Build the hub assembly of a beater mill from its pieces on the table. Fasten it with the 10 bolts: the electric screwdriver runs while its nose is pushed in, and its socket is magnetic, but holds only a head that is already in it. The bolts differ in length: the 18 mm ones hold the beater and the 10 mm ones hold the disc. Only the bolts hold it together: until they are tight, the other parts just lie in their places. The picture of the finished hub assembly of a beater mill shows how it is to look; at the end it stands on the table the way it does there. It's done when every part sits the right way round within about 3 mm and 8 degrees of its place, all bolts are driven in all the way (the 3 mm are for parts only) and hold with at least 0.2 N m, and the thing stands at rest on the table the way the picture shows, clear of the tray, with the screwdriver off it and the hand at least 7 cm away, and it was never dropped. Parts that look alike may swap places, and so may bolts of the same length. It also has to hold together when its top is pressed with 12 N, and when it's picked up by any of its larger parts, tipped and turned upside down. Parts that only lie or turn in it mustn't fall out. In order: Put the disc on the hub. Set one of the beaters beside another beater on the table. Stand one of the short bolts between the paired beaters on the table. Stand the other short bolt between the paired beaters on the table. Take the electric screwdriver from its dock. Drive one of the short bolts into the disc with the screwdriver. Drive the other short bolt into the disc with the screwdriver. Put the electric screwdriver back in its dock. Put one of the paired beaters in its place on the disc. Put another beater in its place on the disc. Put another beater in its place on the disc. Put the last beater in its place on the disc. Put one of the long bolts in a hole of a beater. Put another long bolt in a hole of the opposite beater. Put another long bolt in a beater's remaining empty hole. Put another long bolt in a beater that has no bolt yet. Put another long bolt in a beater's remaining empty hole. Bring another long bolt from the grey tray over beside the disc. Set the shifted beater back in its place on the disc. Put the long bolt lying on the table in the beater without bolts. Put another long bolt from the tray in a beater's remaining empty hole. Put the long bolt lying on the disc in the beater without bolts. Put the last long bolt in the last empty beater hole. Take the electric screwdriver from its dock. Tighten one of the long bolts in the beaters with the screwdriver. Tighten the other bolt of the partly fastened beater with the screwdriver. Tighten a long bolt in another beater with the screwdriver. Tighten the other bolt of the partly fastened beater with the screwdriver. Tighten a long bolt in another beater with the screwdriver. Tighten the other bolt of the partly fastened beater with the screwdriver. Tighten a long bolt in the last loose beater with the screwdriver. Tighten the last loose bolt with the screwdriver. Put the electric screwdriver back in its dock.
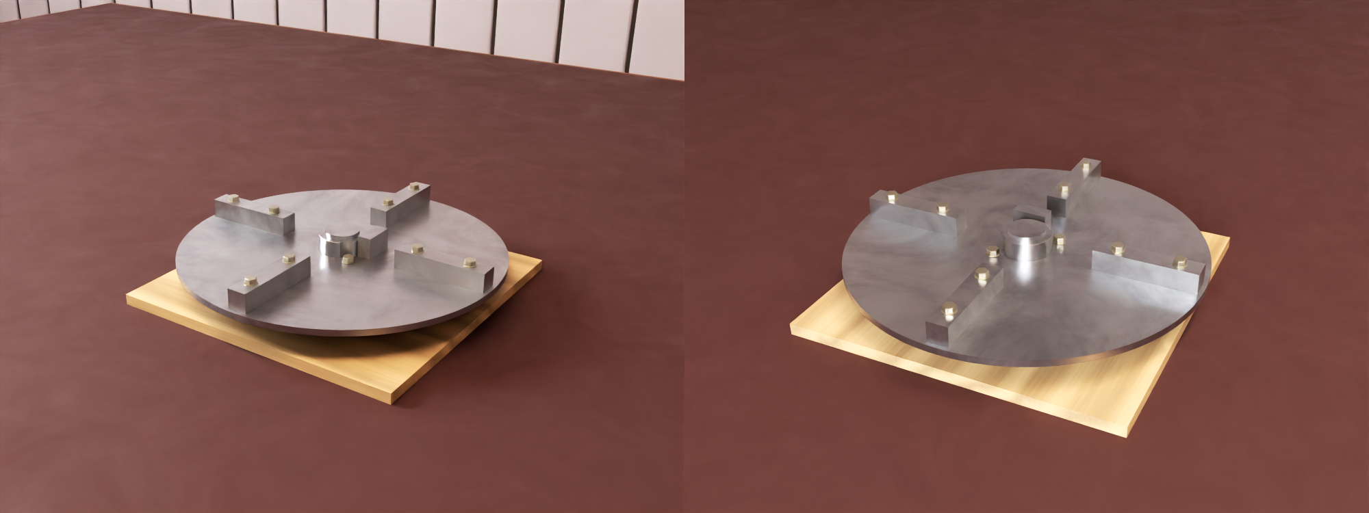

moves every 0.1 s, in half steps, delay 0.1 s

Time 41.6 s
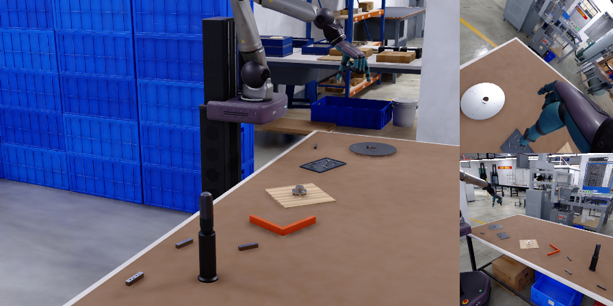C517 R608600793501600502590500456065t515491624i515599625m506543574r490540566l478539560e505520836

R529558541518504495500t501537502i502460497m500500497
R534574545518504498500t501531499i502470495m500500497r500500497l501500497
R537582545517504501500t502532490i504469486m500500497r500500497
R535586546515502505500t499496497i498511501m500500499r500500499l500500499
R534586545512500507500t499493499i497514504m500500502r500500502l500500503
